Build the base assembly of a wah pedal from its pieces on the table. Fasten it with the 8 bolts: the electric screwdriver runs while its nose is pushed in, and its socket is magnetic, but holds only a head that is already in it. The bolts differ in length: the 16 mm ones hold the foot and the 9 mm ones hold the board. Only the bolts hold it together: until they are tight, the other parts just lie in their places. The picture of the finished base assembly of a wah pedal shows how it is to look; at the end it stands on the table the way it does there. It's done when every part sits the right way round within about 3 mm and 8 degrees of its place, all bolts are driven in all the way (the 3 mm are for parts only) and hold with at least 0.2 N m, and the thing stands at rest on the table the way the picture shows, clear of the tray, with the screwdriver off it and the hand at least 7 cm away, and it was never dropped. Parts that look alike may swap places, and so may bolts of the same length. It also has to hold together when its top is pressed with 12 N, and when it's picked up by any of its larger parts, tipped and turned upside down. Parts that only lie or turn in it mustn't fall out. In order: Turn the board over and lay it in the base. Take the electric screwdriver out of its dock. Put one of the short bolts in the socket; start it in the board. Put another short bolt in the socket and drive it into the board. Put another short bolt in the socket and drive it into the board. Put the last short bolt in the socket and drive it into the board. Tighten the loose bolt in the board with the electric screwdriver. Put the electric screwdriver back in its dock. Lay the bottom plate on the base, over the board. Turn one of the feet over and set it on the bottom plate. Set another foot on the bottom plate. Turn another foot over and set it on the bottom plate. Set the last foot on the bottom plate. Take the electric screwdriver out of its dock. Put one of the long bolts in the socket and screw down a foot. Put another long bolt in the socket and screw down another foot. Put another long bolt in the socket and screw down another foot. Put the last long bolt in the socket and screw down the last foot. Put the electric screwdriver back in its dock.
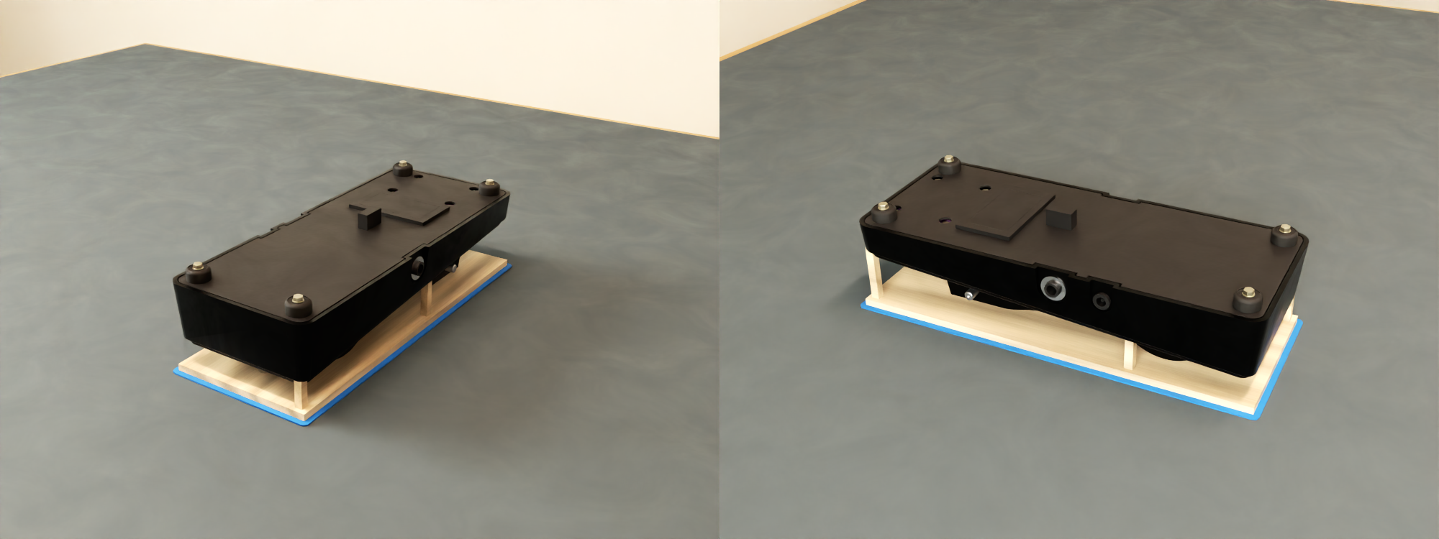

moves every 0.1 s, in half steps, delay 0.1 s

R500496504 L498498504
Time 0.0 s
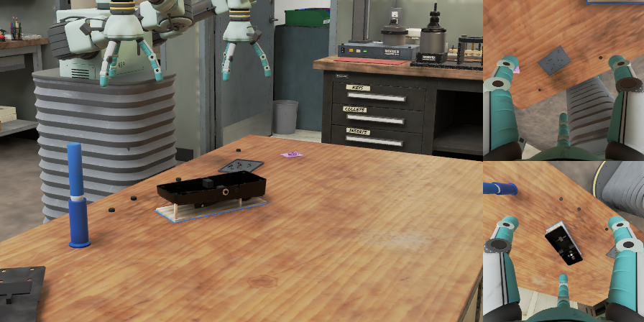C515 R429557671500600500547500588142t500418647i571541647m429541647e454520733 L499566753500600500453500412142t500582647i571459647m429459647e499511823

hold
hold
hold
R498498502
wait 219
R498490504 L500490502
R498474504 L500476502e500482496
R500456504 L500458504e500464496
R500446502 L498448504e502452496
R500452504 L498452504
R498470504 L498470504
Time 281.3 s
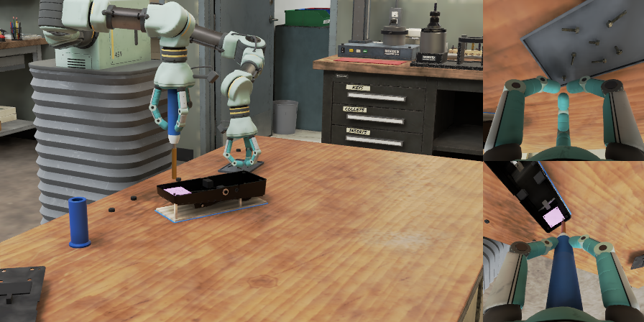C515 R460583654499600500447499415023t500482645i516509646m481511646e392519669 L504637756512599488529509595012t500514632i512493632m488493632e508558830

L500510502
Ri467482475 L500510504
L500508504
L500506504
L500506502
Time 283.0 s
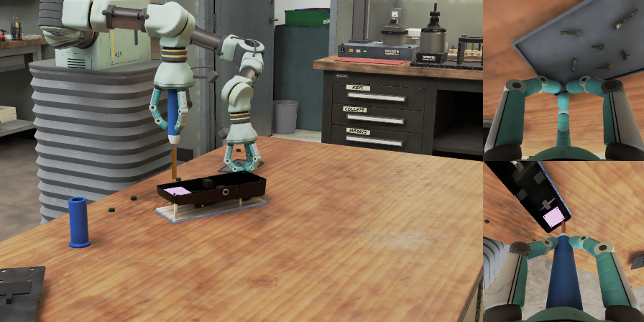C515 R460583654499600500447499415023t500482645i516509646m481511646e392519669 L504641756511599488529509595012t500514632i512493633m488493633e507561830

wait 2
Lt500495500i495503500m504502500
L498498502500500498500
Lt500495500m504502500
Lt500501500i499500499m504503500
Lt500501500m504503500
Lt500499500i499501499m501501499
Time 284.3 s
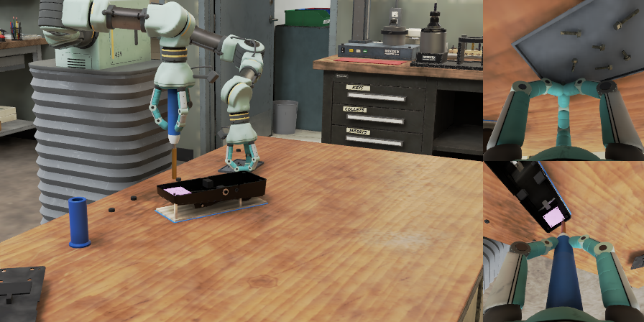C515 R461583654499600500447499415023t500482645i516509646m481511646e392519669 L504641756512599488529508595000t500507631i506496631m495497631e507561830

Rt501524486 Lt500492495i489508491m510505492
Rt501524486 Lt500495497i492506494m507504495
Rt501524486 Lt500497498i496504497m504502497
Rt501524486 Lt500498499i497503498m503501498
Rt501524486
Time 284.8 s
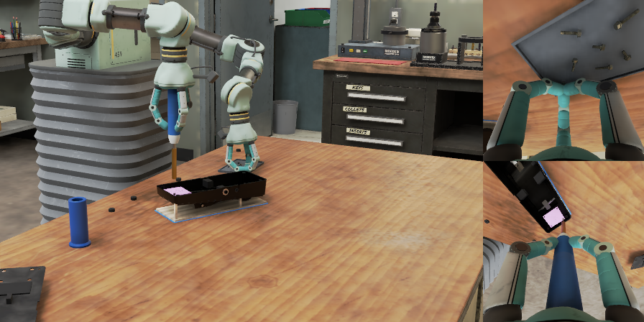C515 R460583654499600500447499415023t500482645i516509646m481511646e392519669 L504641756512598488529508595000t500508632i506496632m494497631e507561830

Rt501524486
Rt501524486 Li496502497
Rt501524486
Rt501524486
Rt501524486
Rt501524486
Rt501524486i467483475
Rt501524486
Rt501524486
Rt501524486
Rt501524486
Rt501524486
R499492506500502500500t501524486 L498494502
R501488510500504500500t501524486 L498490502498496500500
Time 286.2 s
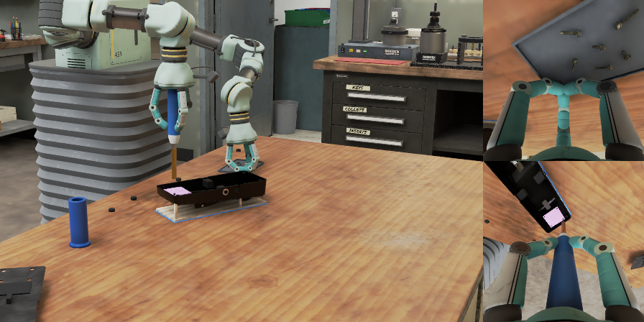C515 R460583654499600500447499415023t500482645i516509646m481511646e392519669 L504641756512599488529508595000t500508632i506496632m494497632e507561830

R508482523502512500500t501524486 L498484502494490503500
R517478542504524500500t501524486 L498480500487480507500
R527476562506540501500t501524486 L496476496479468510500
R537478583508554501500t501524486 L495474494471454516500
R544482598510566501500t501524486 L491472491466442523500
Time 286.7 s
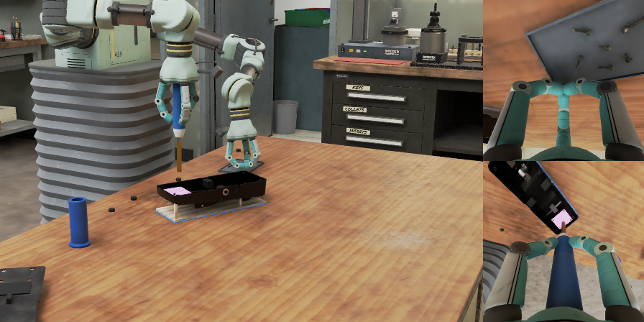C515 R465580663499600503431502428023t500482645i516509646m481511646e395518670 L504637755510597479512519597000t500508632i506496632m494497632e508561834

R549486610512572501500t501524486i467482475 L491472489461434529500
R551488615512574503500t501524486 L491474487461432533500
R549490614512574505500t501524486 L489476487461432537500
R549488612511574507500t501524486 L491474487460434541500
R549488610513576507500t501524486 L491474489462436545500
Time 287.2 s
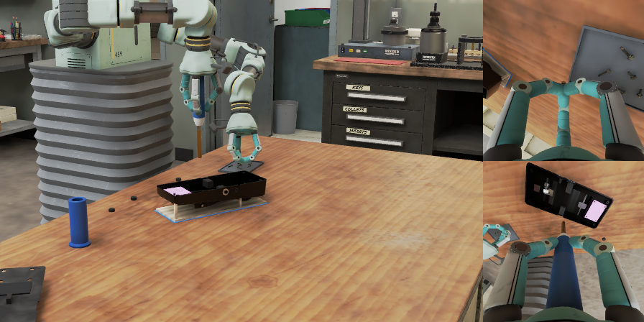C515 R476578686500599512403503474023t500482645i516509646m481511646e405519673 L502632751503590456458541581000t500508632i506496632m494497632e507567846

R551486613513576509500t501524486 L491476489464438547500
R551488613515576511500t501524486 L491476487466440551500
R551488613513574511500t501524486 L489476485465442555500
R549490610513572513500t501524486 L489476485465444557500
R547492606513568513500t501524486 L489478487467448559500
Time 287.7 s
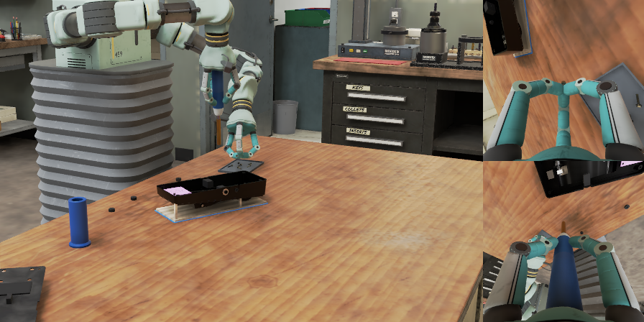C515 R487576710501598521404495529023t500482645i516509646m481511646e418523679 L500627747496575434414531541000t500508632i506496632m494497632e503576856

R540498594513560513500t501524486 L489478487469450562500
R532504577509548509500t501524486 L489478487468454566500
R520508554507534507500t501524486 L489476485470456568500
R509506533504520504500t501524486 L489478483470460570500
R503502514t501524486 L490478481474466568500
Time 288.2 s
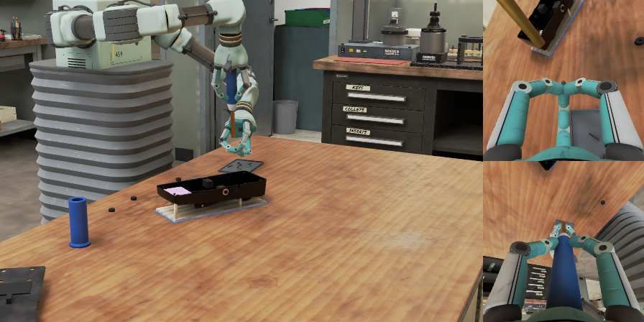C515 R494577726502596527420486559023t500482645i516509646m481511646e427527685 L498622743490554416401490505000t500508632i506496632m494497632e497586863

Rt501524486 L490484479477472562500
Rt501524486 L490488477482480549500
Rt501524486 L492494477487484535500
Rt501524486 L492496479492492521500
Rt501524486 L493498485495496510500
